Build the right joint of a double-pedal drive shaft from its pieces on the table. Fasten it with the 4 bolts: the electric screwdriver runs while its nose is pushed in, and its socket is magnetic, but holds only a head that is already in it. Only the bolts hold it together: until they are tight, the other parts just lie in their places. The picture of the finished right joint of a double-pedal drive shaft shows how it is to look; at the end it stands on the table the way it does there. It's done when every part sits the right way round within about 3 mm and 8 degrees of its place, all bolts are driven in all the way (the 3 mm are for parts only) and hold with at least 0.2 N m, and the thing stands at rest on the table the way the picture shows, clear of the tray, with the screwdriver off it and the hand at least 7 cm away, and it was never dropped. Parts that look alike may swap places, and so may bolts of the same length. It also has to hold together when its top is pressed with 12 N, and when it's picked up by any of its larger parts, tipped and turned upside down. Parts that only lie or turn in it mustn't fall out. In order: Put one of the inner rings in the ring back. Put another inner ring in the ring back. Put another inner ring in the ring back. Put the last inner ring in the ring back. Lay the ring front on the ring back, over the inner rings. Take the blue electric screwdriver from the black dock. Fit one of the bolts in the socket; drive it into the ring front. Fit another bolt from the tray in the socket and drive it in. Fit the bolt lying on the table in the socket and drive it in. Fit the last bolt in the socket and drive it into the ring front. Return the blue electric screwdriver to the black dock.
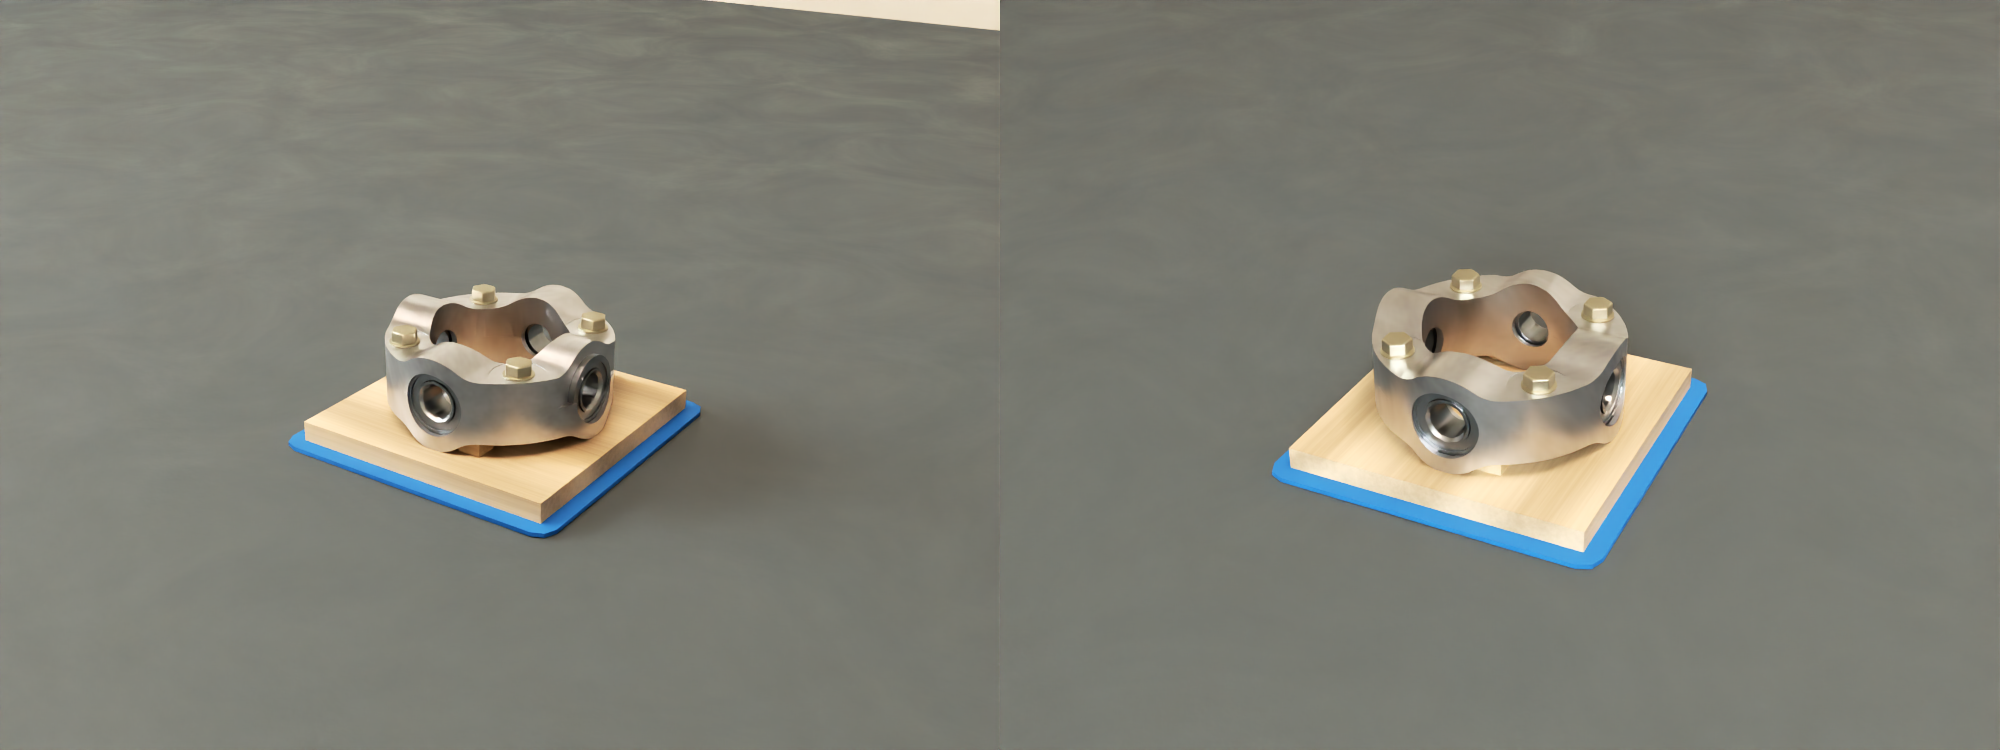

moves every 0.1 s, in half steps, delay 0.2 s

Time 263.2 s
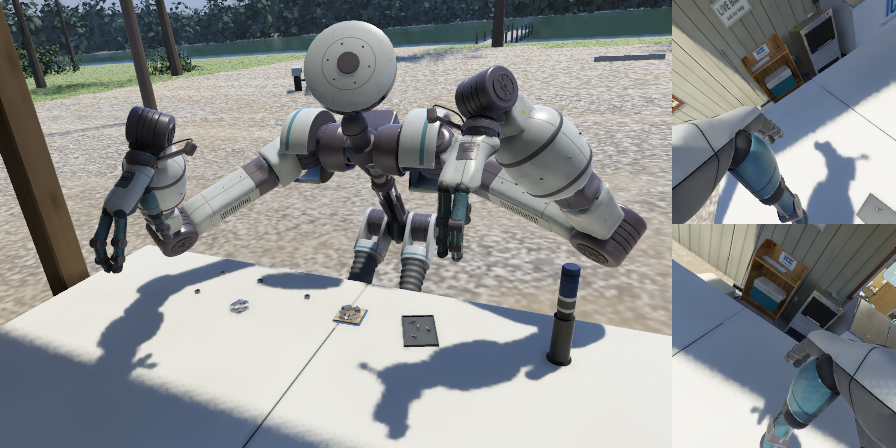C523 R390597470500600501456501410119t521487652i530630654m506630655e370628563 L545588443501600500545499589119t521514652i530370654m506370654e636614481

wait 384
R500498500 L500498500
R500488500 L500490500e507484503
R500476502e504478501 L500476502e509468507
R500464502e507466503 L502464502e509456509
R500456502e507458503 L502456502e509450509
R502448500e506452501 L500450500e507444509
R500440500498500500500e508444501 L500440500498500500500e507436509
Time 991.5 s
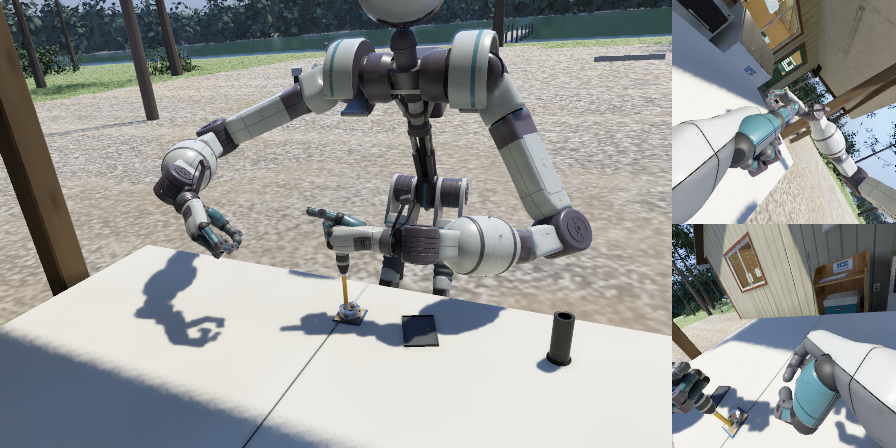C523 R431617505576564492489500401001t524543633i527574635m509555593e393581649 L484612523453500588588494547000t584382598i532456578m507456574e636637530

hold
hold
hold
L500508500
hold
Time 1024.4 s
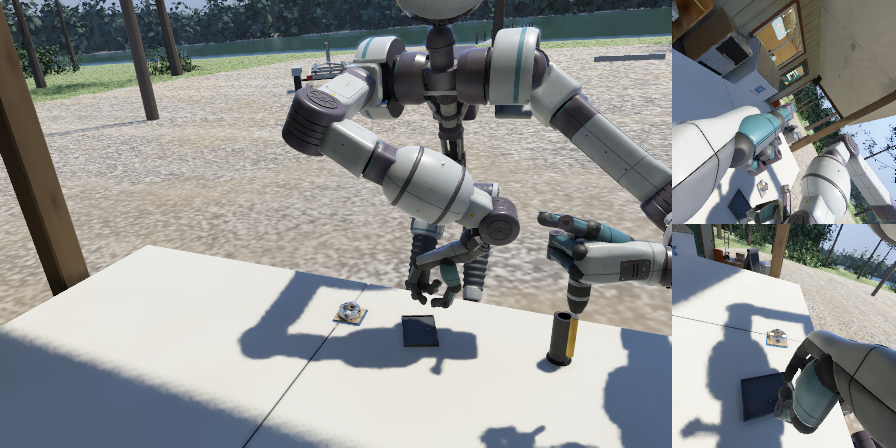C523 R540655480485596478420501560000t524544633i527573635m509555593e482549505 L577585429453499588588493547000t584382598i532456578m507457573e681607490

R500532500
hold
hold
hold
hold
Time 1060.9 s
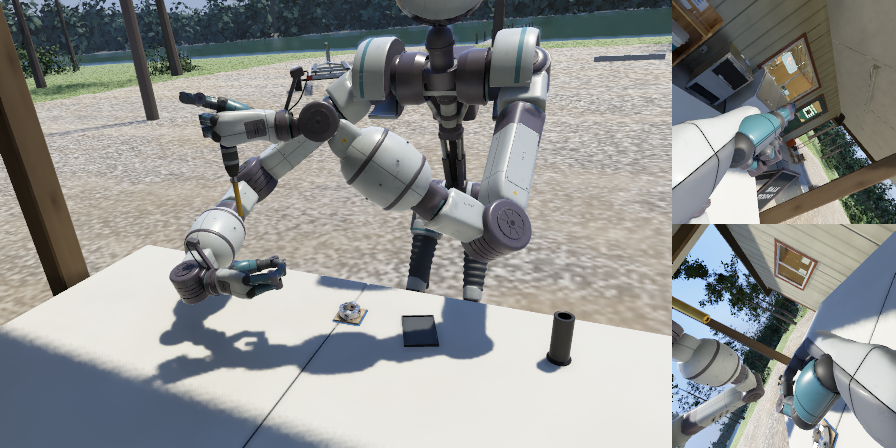C523 R460623489594486530531500405000t525550633i528566635m509555587e427607604 L424540499420499560560493580000t584382598i532456578m507457573e576608482

hold
hold
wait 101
R500500502504506497500e505510518 L508508499500496498500
R498500502508520497500e509520549 L524522498498490500500
R497502507512530496500e511524573 L540540498498484500500
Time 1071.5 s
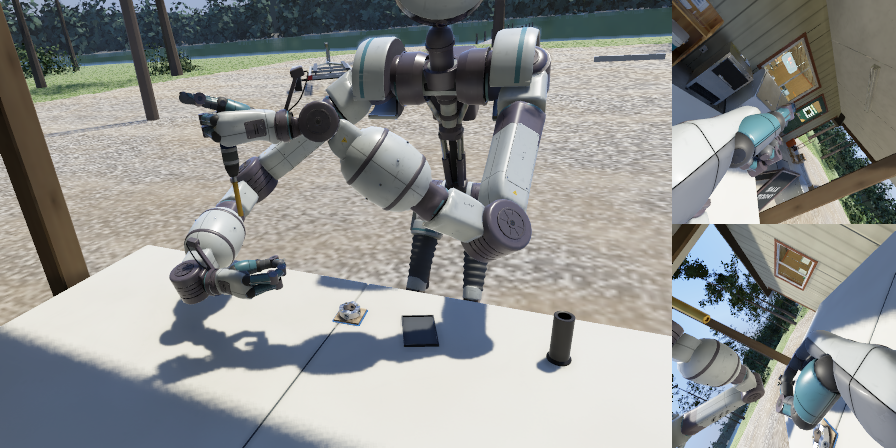C523 R460623489594486530530500405000t525550633i528566635m509555587e427607605 L424540499420499559559493580000t584382598i532456578m507457573e576609483

R495500509514534496500e512520581 L553548500498478500500
R497500507511526494500 L557558504498476500500
R498498502506514497500 L555564504498476500500
L543568502500480500500e539572571
L524566500
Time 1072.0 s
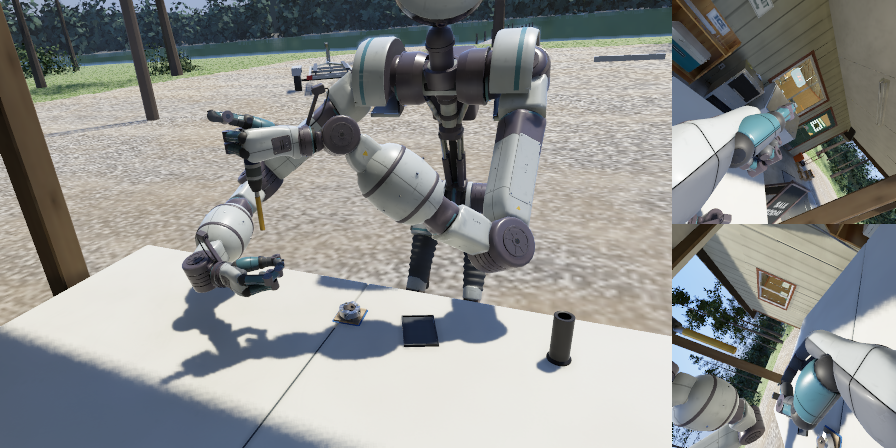C523 R459623490598481506508509401000t525550633i528566635m509555587e429611621 L436552498410499544544495590000t584382598i532456578m507457573e586629498

L510554500
L502540502
L498524502e513508504
L498510502
L500502500
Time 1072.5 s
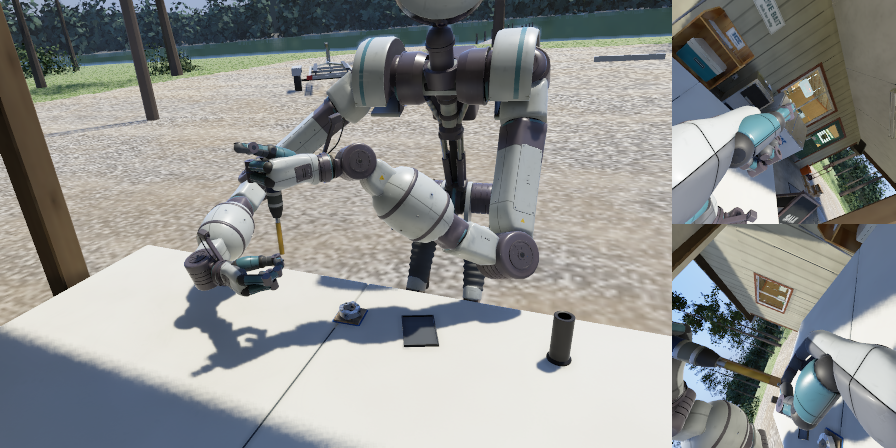C523 R459623489598481505507510401000t525550633i528566635m509555587e429611621 L441567498408498538538494592000t584382598i532456578m507457573e593637506

hold
hold
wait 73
L500502502
L500506502
L500506502
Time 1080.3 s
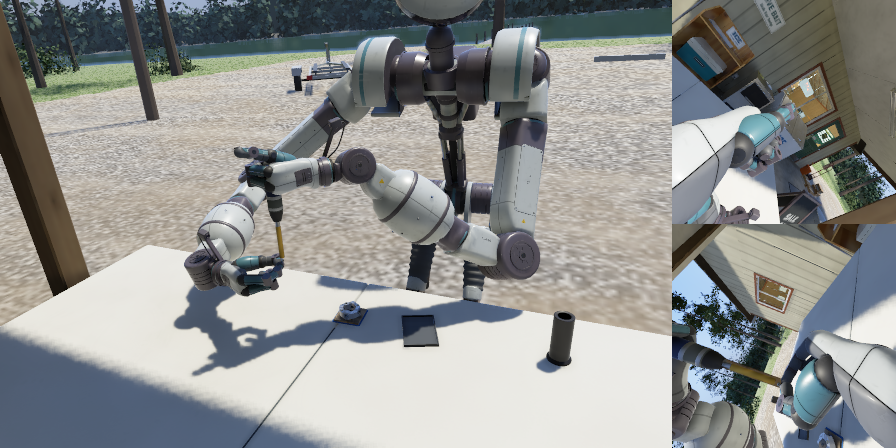C523 R459623489598481505507509401000t525550633i528566635m509555587e429611621 L441568498408498538538494592000t584382598i532456578m507457573e593638506

hold
L500502500
hold
L500502500
hold
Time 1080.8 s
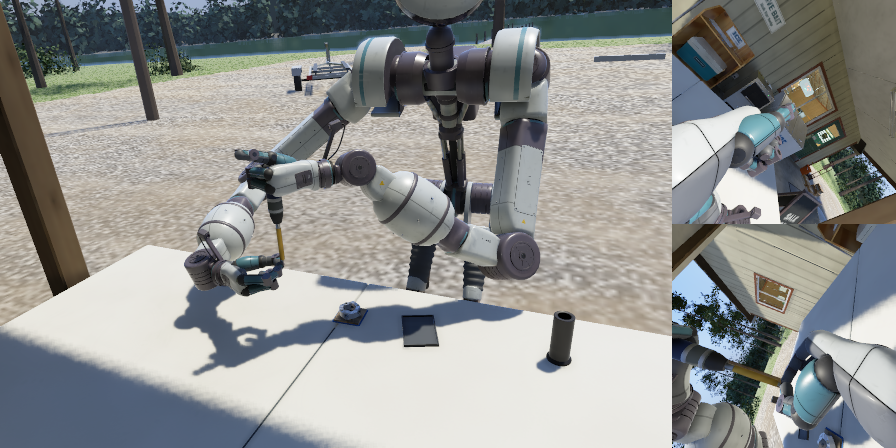C523 R459623489598481505507509401000t525550633i528566635m509555587e429611621 L441569498408498538538494592000t584382598i532456578m507457573e593638507

hold
L500500498
hold
hold
L502498502
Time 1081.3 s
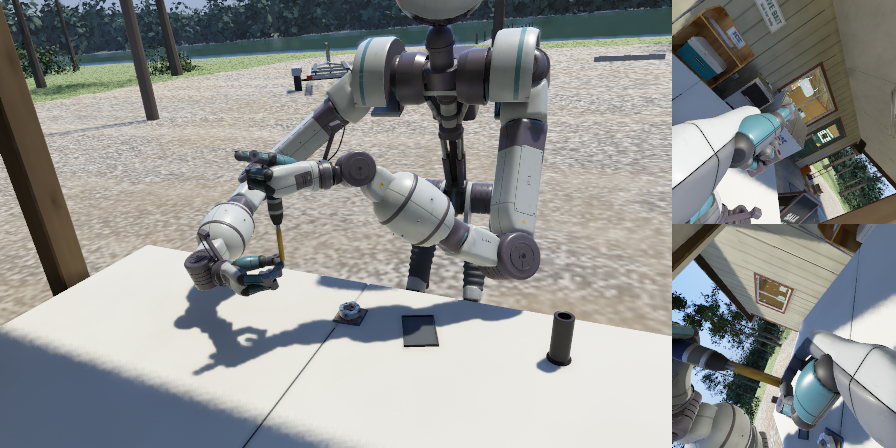C523 R459623489598481505507509401000t525550633i528566635m509555587e429611621 L441569498408498538538494592000t584382598i532456578m507457573e593638507

hold
L500500502
hold
L498502500
L500500498
hold
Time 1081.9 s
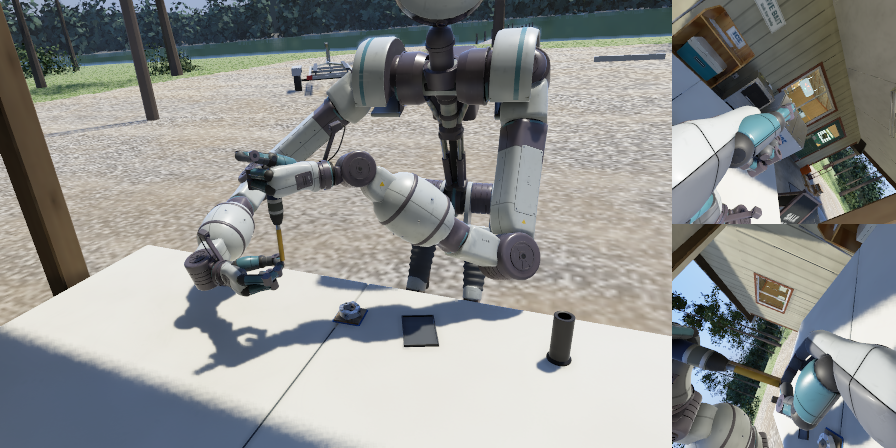C523 R459623489598481505507509401000t525550633i528566635m509555587e429611621 L441570498408498538538494592000t584382598i532456578m507457573e593638507

L502498500
L502500502
hold
hold
hold
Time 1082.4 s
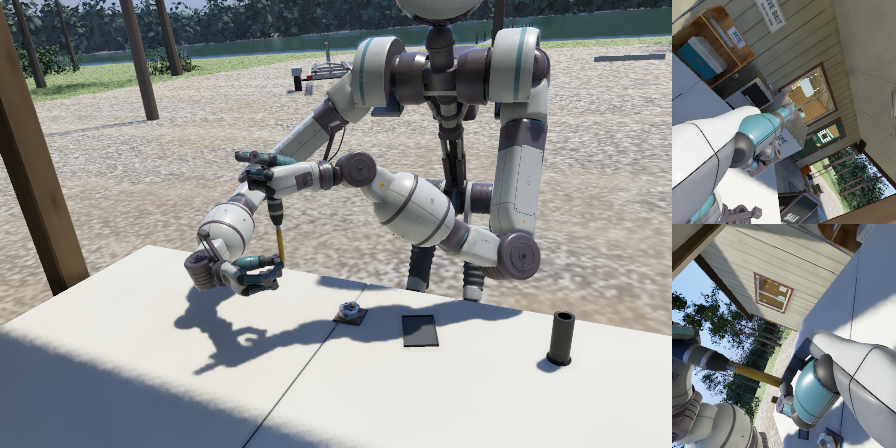C523 R459623489598481505507509401000t525550633i528566635m509555587e429611621 L441570498408498538538494592000t584382598i532456578m507457573e594639507

hold
hold
hold
hold
hold
hold
hold
hold
hold
Ri500499499
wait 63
Rt500501500i500499500
Rt500499500i500501500
hold
Rt500498500i500501500
Rt500498500i500502500
Rt500497500i499503500
Rt500495500i499506500m500500502
Rm500500504
Rm500499504
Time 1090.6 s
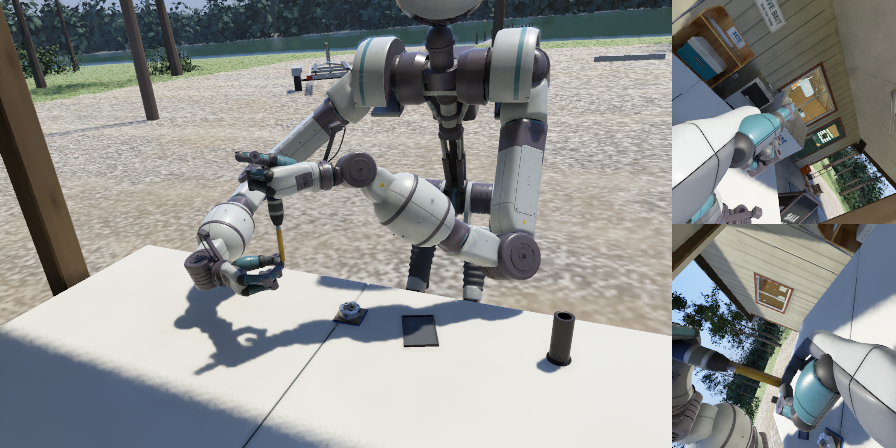C523 R459623489598481505507509401000t524547633i527569635m509555587e429611621 L441570498408498538538494592000t584382598i532456578m507457573e594639507

Rm499500503
Rt500499500m499500502
L500496500
Rm500500501 L502480502498502498500e499486478
L507464503498506498500
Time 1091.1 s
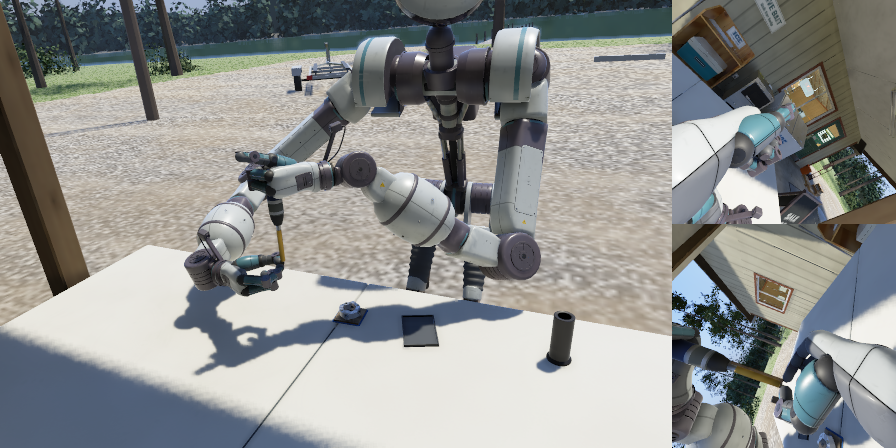C523 R459623489598481505507509401000t524543633i527574635m508554592e429611621 L441570498408498538538494592000t584382598i532456578m507457573e594639507

L533478507500512498500
R500502500e504506499 L563508515500516498500e579490460
R488506500499500506500e508510497 L584538518500520498500e615492458
R470508500498502514500e508510497 L588550521500524500500e631480454
R449500512496502525500e501500508 L582560520500526500500e636464447
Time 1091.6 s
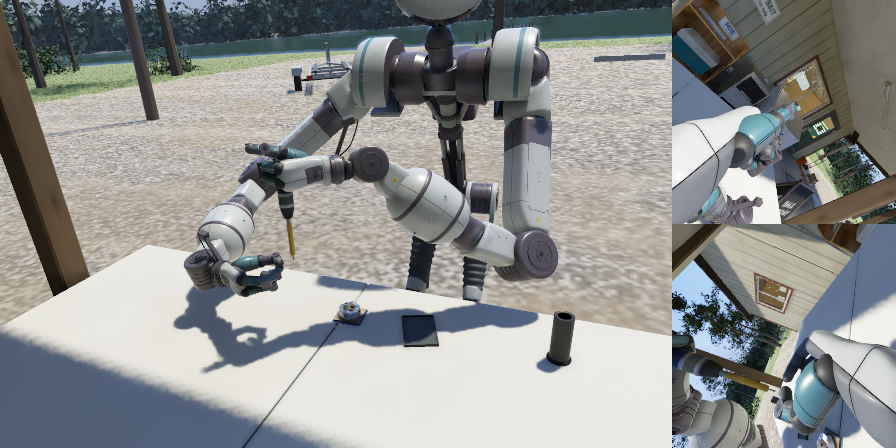C523 R458624489598482505507509401001t524543633i527574635m508554592e430612621 L452569501412499548548494587000t584382598i532456578m507457573e607635498

R437486526495504533500 L574566519500528498500
R438474532494506541500 L569570516498528498500e625426431
R448470530495506547500e462440544 L569570516498526498500
R459472526495506547500 L565566513500524498500e595394421
R465476525496506543500 L554560512500524498500
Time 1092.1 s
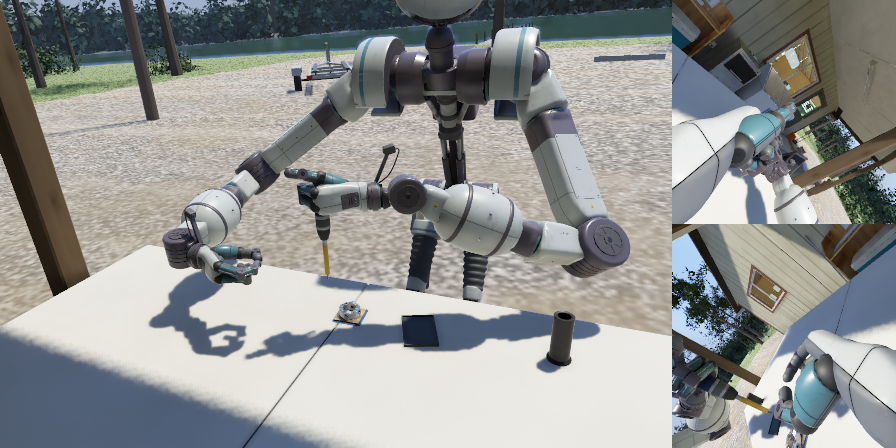C523 R444622494599510501501506400001t524543633i527574635m508554592e427607625 L471585507424499565565495576000t584382598i532456578m507457573e634627488

R465478525496506541500 L546556507500522498500
R464486530499508545500 L537562505500518498500
R464488530499508547500 L528560500498514498500e504384433
R469488523498506541500 L518550499e493424456
R478492515498504529500 L508534501
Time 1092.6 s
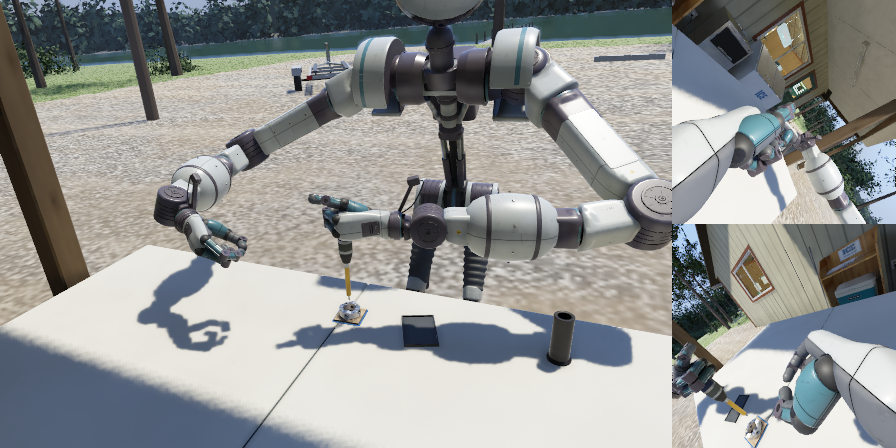C523 R433618502584554494492502400001t524543633i527574635m508554592e418586641 L484602510437498577577494563000t584382598i532456578m507457573e651595468

L502516502
R496498501501502504500 L500502500
R500500500
hold
hold
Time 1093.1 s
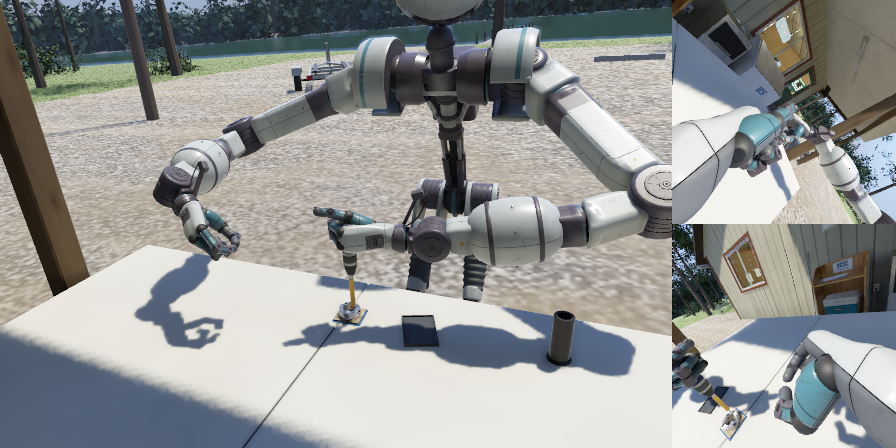C523 R430618504576564492489500401001t524543633i527574635m508554592e416580644 L485607510438498578578494562000t584382598i532456578m507457573e650591465

hold
hold
hold
hold
hold
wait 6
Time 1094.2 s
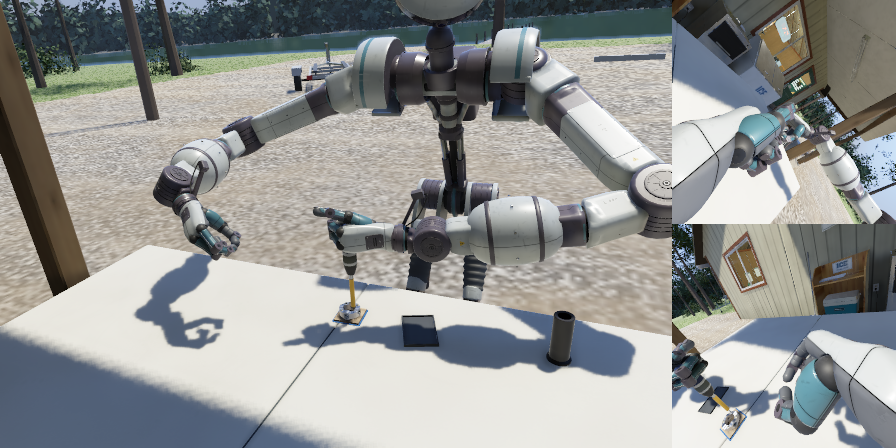C523 R430618504576564492489500401001t524543633i527574635m508554592e416580645 L486607510438499578578494562000t584382598i532456578m507457573e650591465

hold
hold
hold
hold
hold
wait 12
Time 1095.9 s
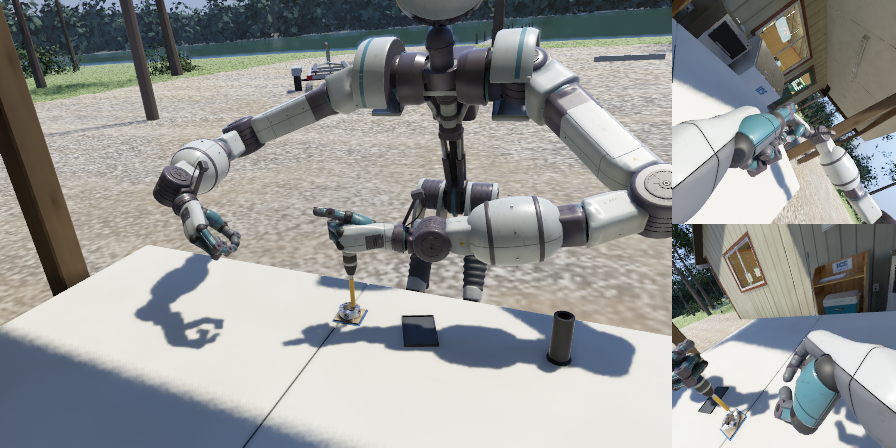C523 R430618504576564492489500401001t524543633i527574635m508554592e416580645 L486607510438499578578494562000t584382598i532456578m507457573e650591465

hold
hold
hold
hold
hold
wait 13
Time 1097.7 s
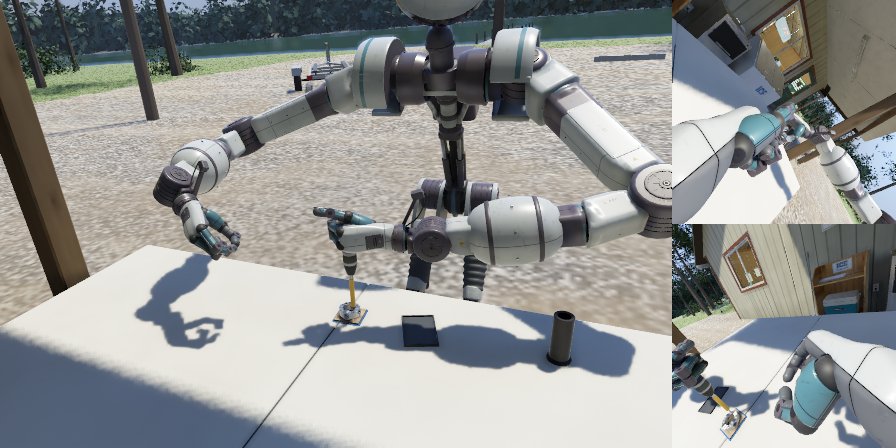C523 R430618504576564492489500401001t524543633i527574635m508554592e416580645 L486607510438499578578494562000t584382598i532456578m507457573e650591465

L500500500
L498502500
L498502500
L500502500
L500502500
L500504500
L500504500
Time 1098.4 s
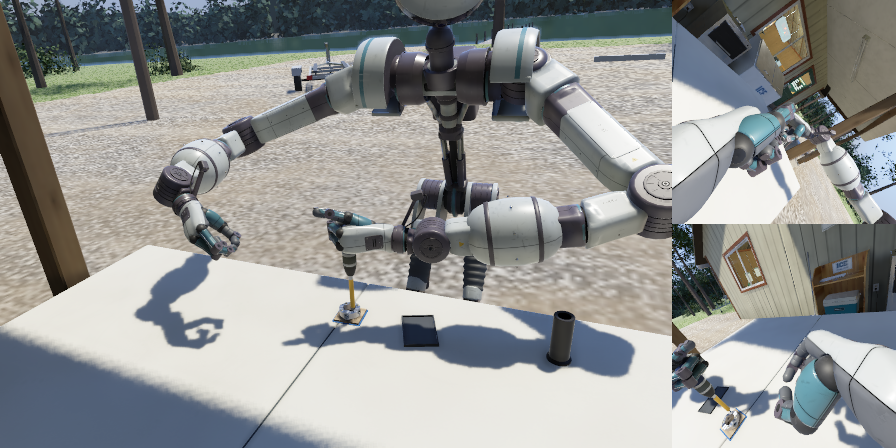C523 R430618504576564492489500401001t524543633i527574635m508554592e416580645 L485608510438499578578494562000t584382598i532456578m507457573e649591465

hold
L500504502
hold
L500498498
L500498498
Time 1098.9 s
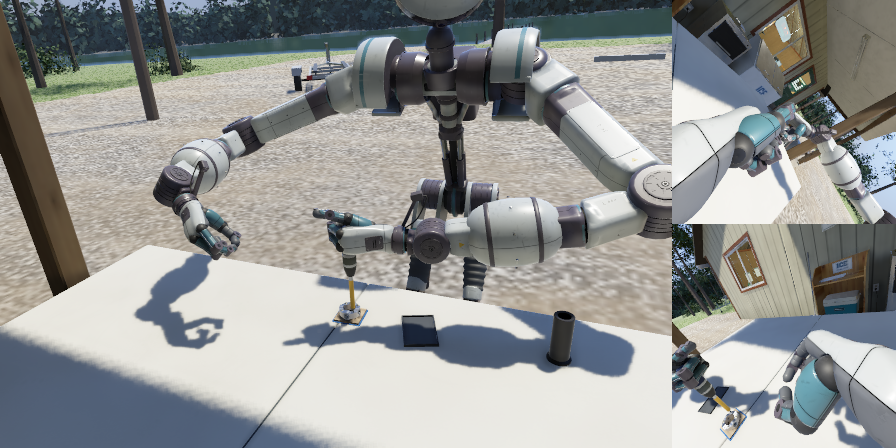C523 R430618504576564492489500401001t524543633i527574635m508554592e416580645 L485608510438499578578495562000t584382598i532456578m507457573e649591465

hold
hold
hold
hold
hold
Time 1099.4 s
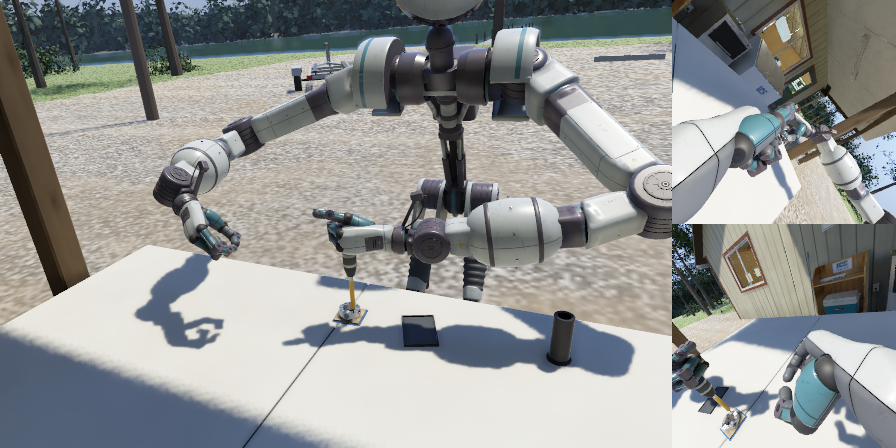C523 R430618504576564492489500401001t524543633i527574635m508554592e416580644 L485608510438499578578494562000t584382598i532456578m507457573e649591465

hold
hold
hold
hold
hold
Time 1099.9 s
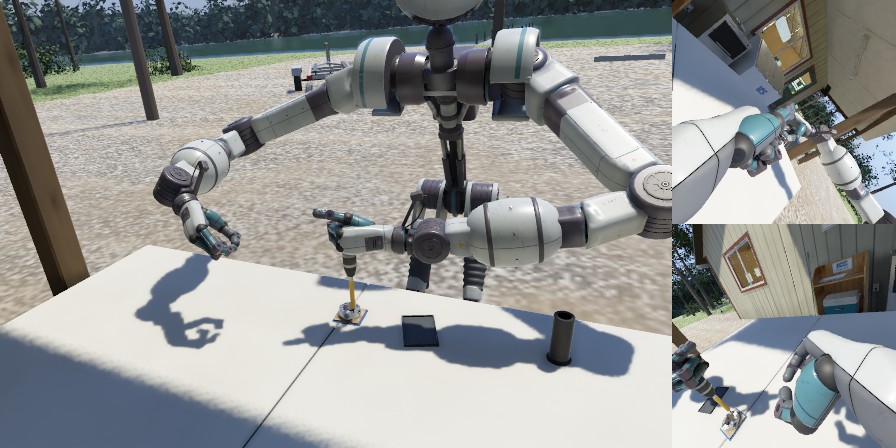C523 R430618504576564492489500401001t524543633i527574635m508554592e416580645 L485608510438499578578494562000t584382598i532456578m507457573e649591465

hold
hold
hold
hold
hold
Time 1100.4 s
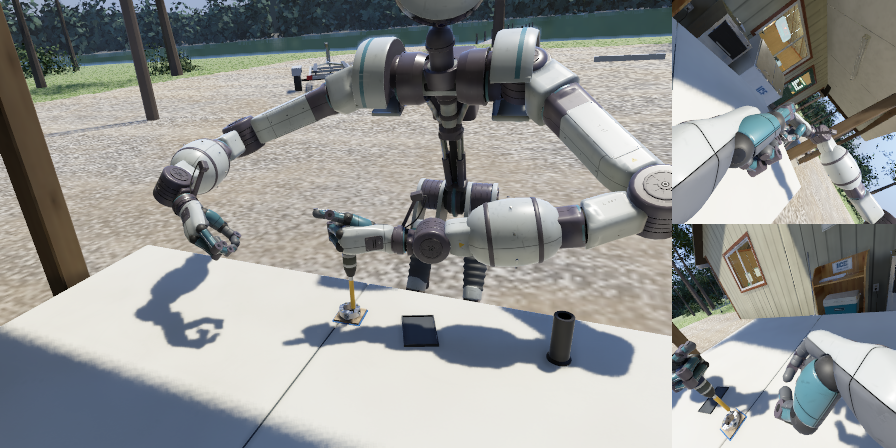C523 R430618504576564492489500401001t524543633i527574635m508554592e416580645 L485608510438499578578494562000t584382598i532456578m507457573e649591465

hold
hold
hold
hold
hold
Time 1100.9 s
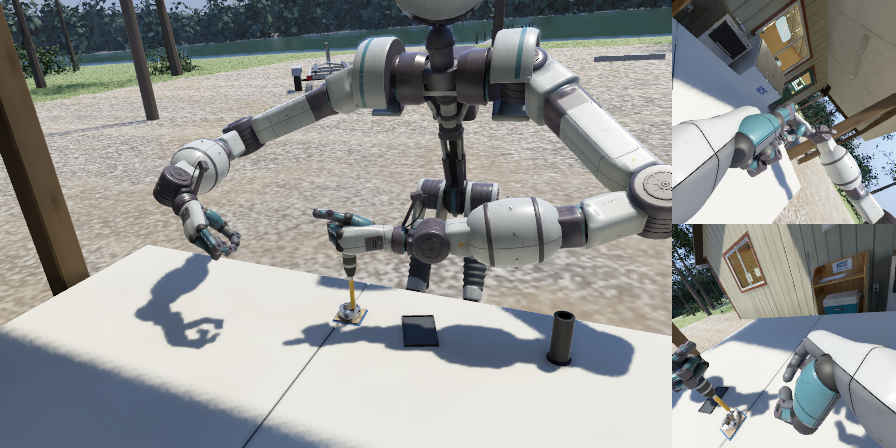C523 R430618504576564492489500401001t524543633i527574635m508554592e416580645 L485608510438499578578494562000t584382598i532456578m507457573e649591465

hold
hold
hold
hold
hold
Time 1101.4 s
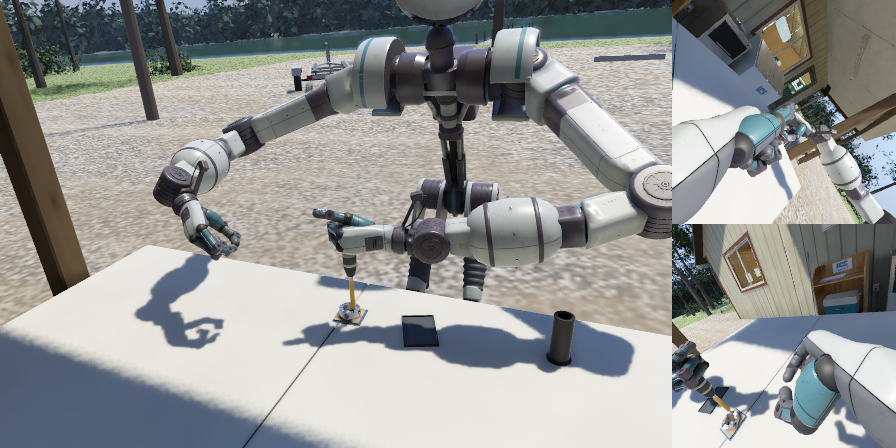C523 R430618504576564492489500401001t524543633i527574635m508554592e416580645 L485608510438499578578494562000t584382598i532456578m507457573e649591465

hold
hold
hold
hold
hold
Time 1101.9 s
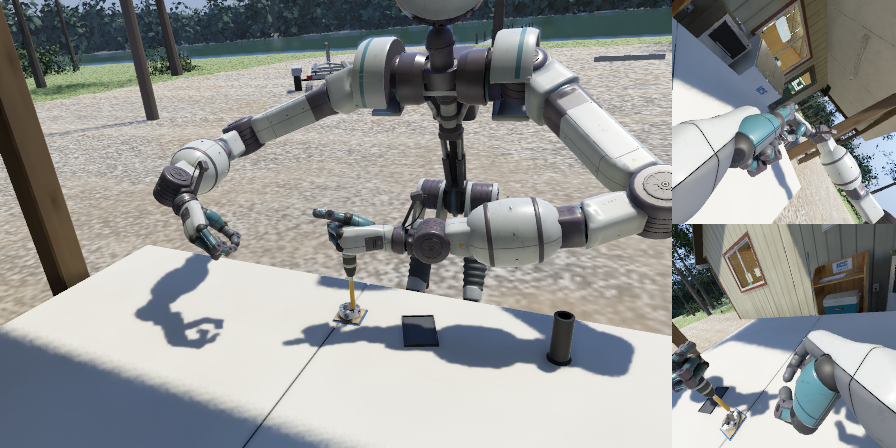C523 R430618504576564492489500401001t524543633i527574635m508554592e416580645 L485608510438499578578494562000t584382598i532456578m507457573e649591465

hold
hold
hold
hold
hold
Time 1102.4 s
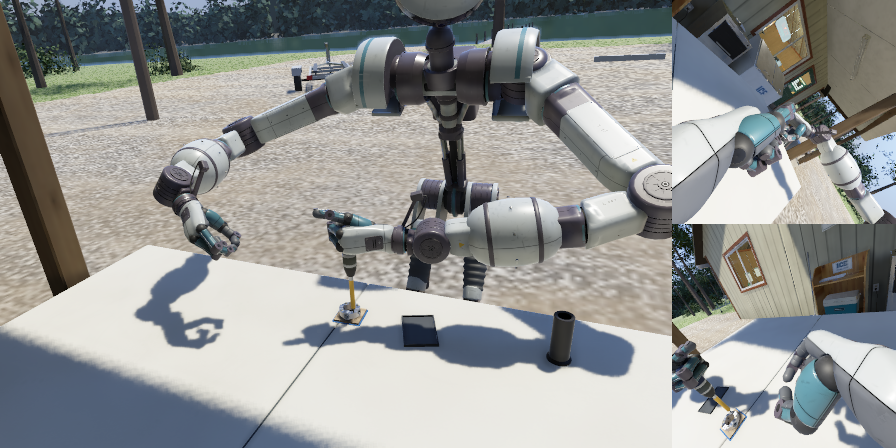C523 R430618504576564492489500401001t524543633i527574635m508554592e416580645 L485608510438499578578494562000t584382598i532456578m507457573e649591465

L500500502
hold
L500500502
L499500504
hold
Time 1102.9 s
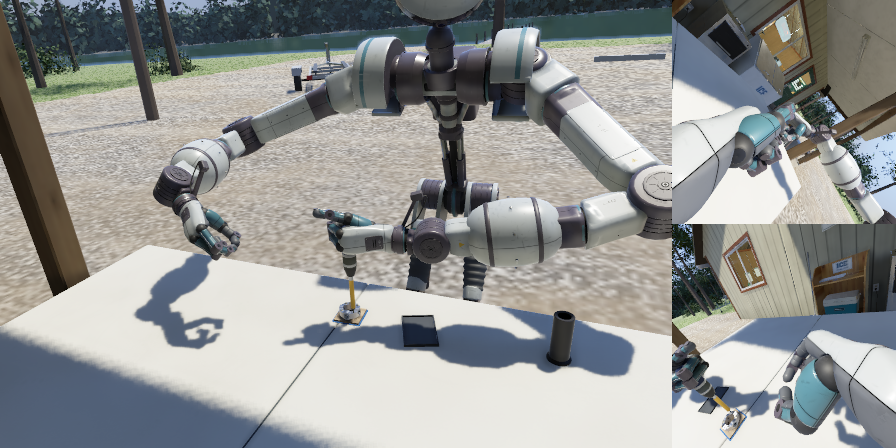C523 R430618504576564492489500401001t524543633i527574635m508554592e416580645 L485608510438499578578494562000t584382598i532456578m507457573e649592465

L499500504
hold
L500500502
L502500500500500500500
L502502498
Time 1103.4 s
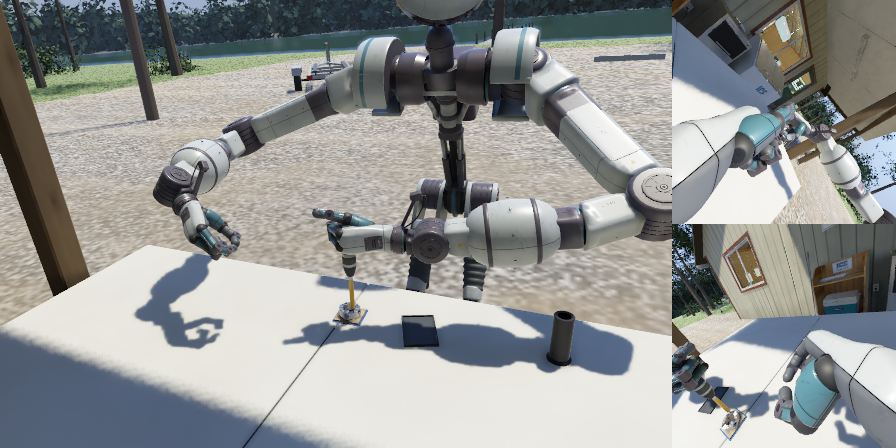C523 R430618504576564492489500401001t524543633i527574635m508554592e416580644 L485608511438499578578494562000t584382598i532456578m507457573e649593466

L501500496
L499500496
L499500496
hold
L502502498
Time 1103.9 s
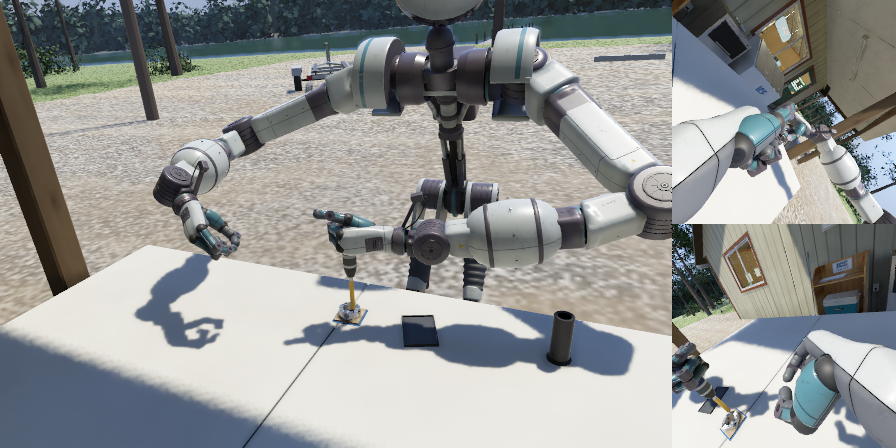C523 R430618504576564492489500401001t524543633i527574635m508554592e416580645 L485609510438498578578494562000t584382598i532456578m507457573e649592465

L500504500
hold
L500500500
hold
hold
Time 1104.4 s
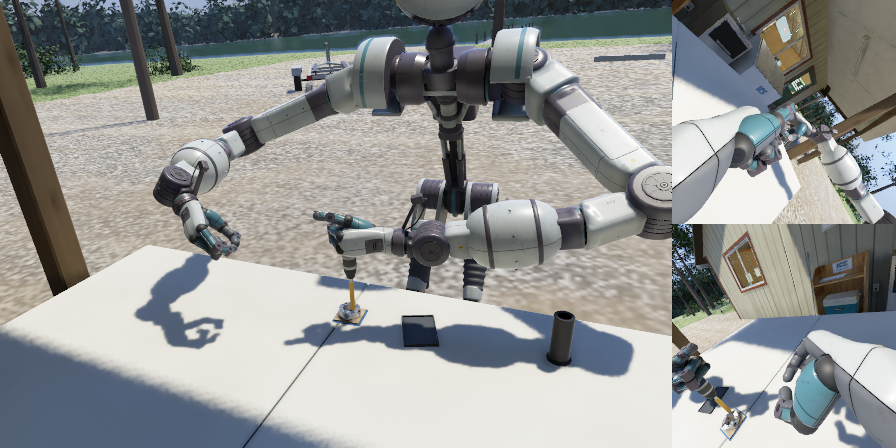C523 R430618504576564492489500401001t524543633i527574635m508554592e416580645 L485609510438498578578494562000t584382598i532456578m507457573e649592465

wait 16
L500500500
L500502500
L500504502
L500508502
L500510500
L500510498
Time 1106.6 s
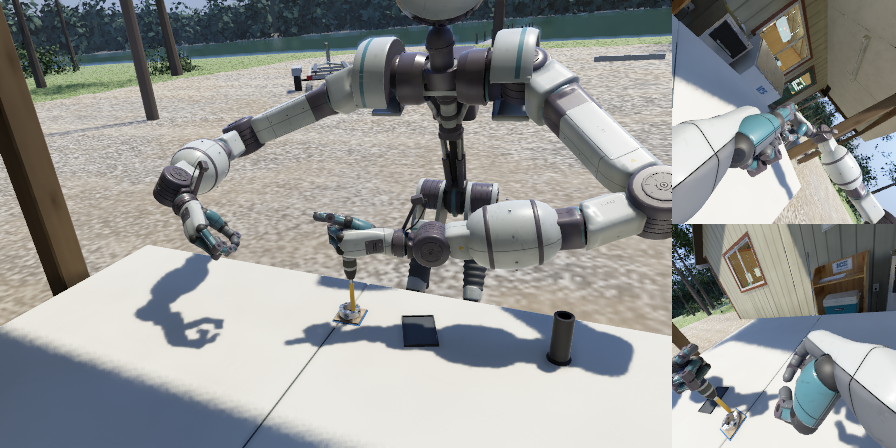C523 R430618504576564492489500401001t524543633i527574635m508554592e416580645 L485610510438498578578494562000t584382598i532456578m507457573e649592465

L500510498
L500510500
hold
L500508500
hold
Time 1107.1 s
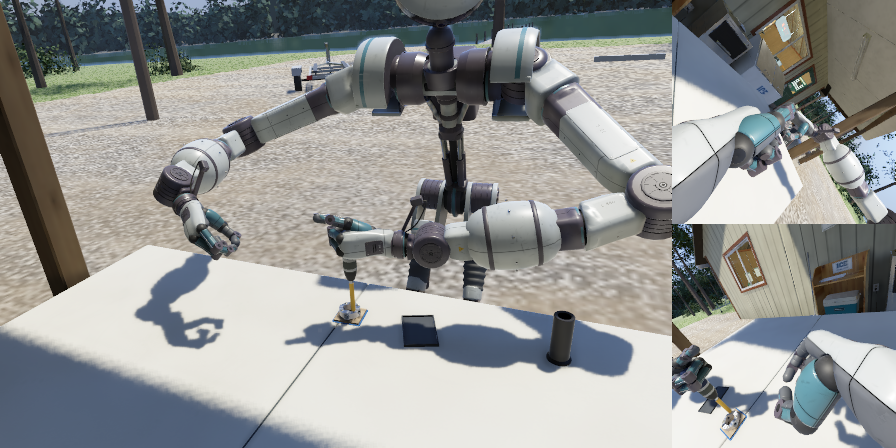C523 R430618504576564492489500401001t524543633i527574635m508554592e416580645 L485611510438500578578495562000t584382598i532455578m507457573e649592465

hold
L502506498
hold
hold
hold
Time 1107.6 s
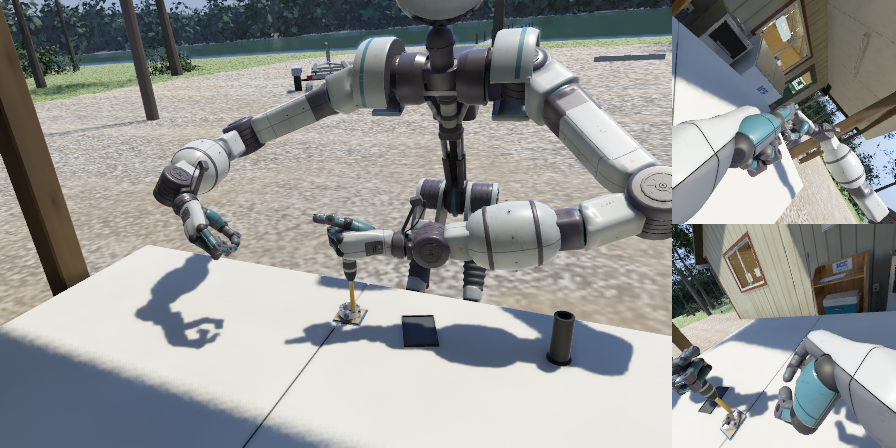C523 R430618504576564492489500401001t524543633i527574635m508554592e416580645 L485611510438500578578495562000t584382598i532455578m507457573e649592465

L500506498
hold
L500506500
hold
hold
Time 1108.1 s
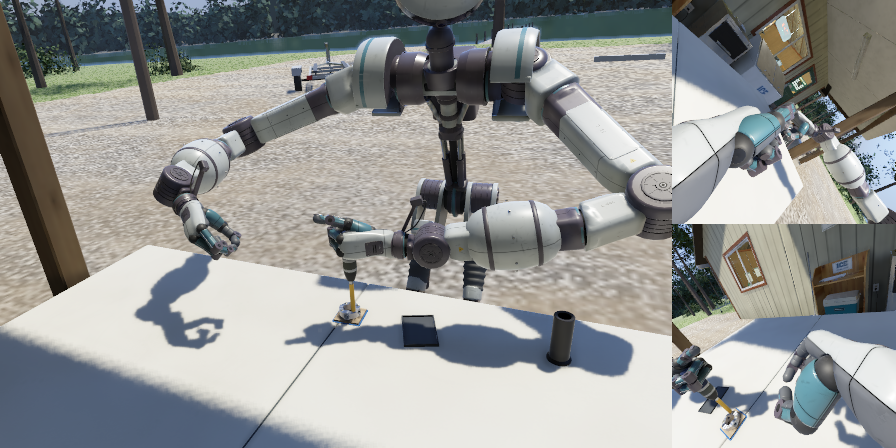C523 R430618504576564492489500401001t524543633i527574635m508554592e416580645 L485611510438500578578495562000t584382598i532455578m507457573e649592465

hold
L502508500
hold
L502508498
hold
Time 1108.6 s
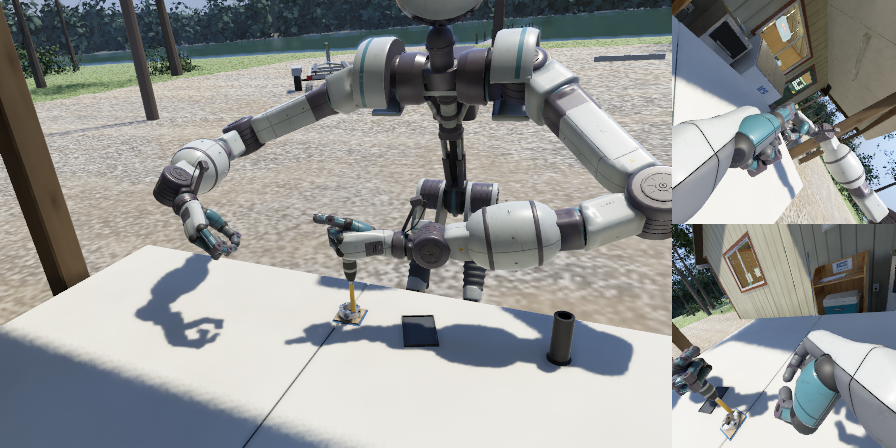C523 R430618504576564492489500401001t524543633i527574635m508554592e416580645 L485612510438500578578495562000t584382598i532455578m507457573e649592465

hold
hold
hold
hold
hold
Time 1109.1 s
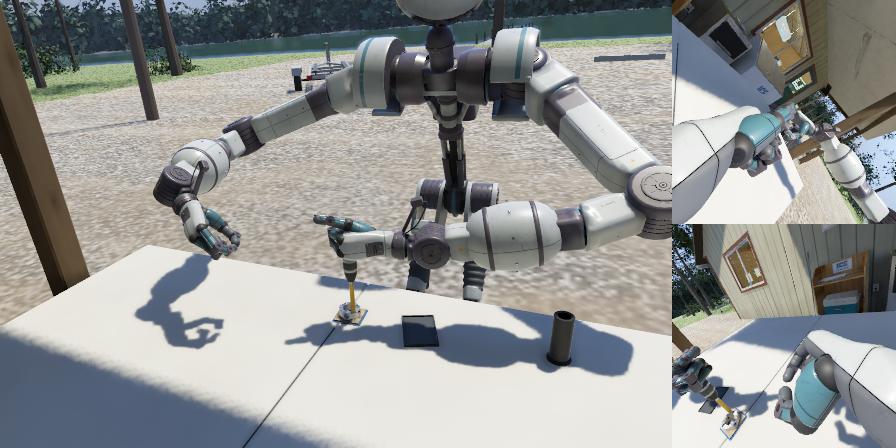C523 R430618504576564492489500401001t524543633i527574635m508554592e416580645 L485612510438500578578495562000t584382598i532455578m507457573e649592465

hold
hold
hold
hold
hold
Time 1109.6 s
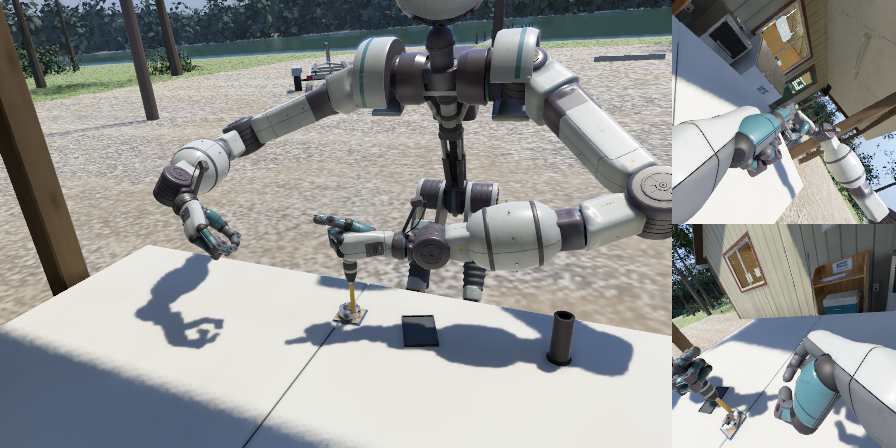C523 R430618504576564492489500401001t524543633i527574635m508554592e416580645 L485612510438500578578495562000t584382598i532455578m507457573e649592465

L502508500
hold
hold
hold
hold
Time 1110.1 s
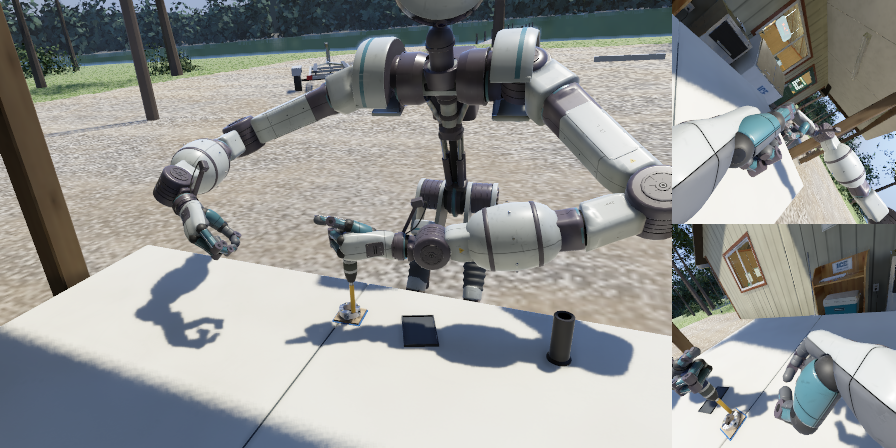C523 R430618504576564492489500401001t524543633i527574635m508554592e416580645 L485612510438500578578495562000t584382598i532455578m507457573e649592465

L500506500
hold
hold
hold
hold
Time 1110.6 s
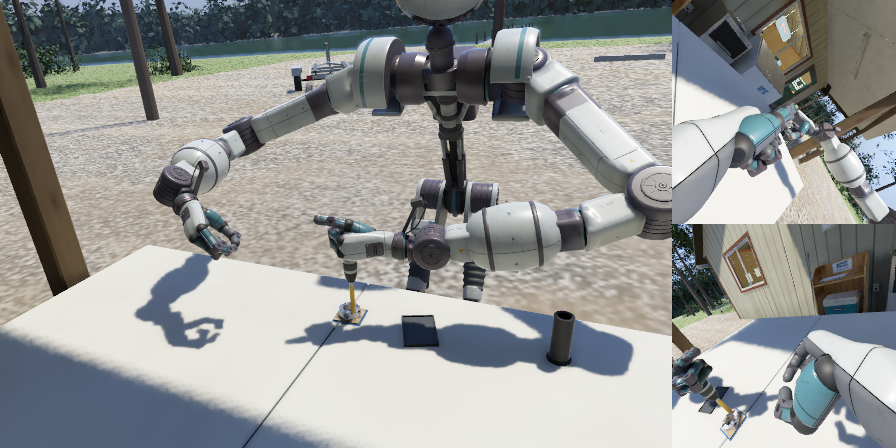C523 R430618504576564492489500401001t524543633i527574635m508554592e416580645 L485612510438500578578495562000t584382598i532455578m507457573e649592465

hold
Lt499500500
Lt497499500
hold
Lt495498499
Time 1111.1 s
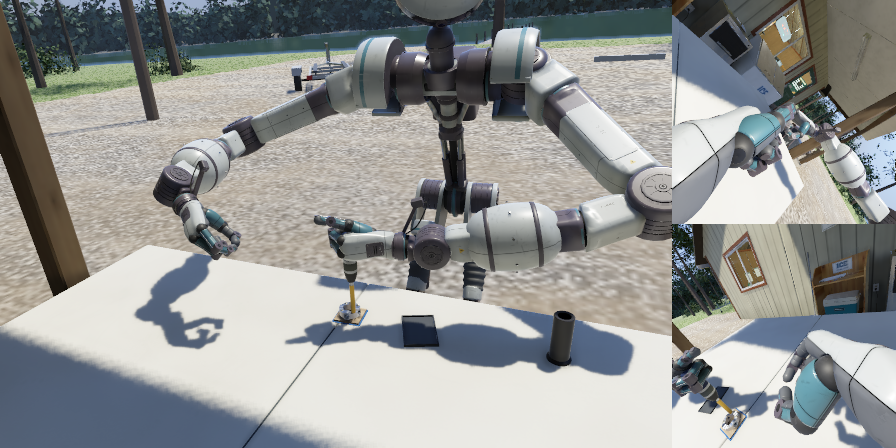C523 R430618504576564492489500401001t524543633i527574635m508554592e416580645 L485612510438500578578495562000t583382598i532455578m507457573e649592465

Lt494497499
Lt494497499
Lt494497499
hold
hold
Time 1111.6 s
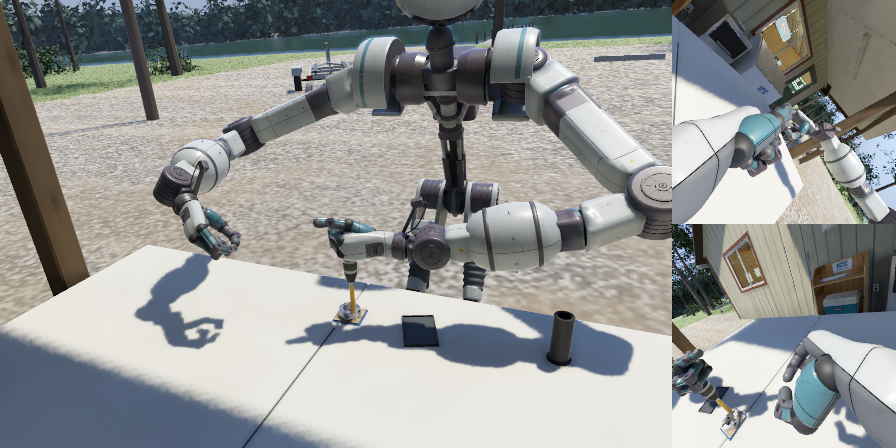C523 R430618504576564492489500401001t524543633i527574635m508554592e416580645 L485612510438500578578495562000t576379597i532455578m507457573e649592465

Lt500501500
Lt504502501
Lt507503501
hold
hold
Lt499500500
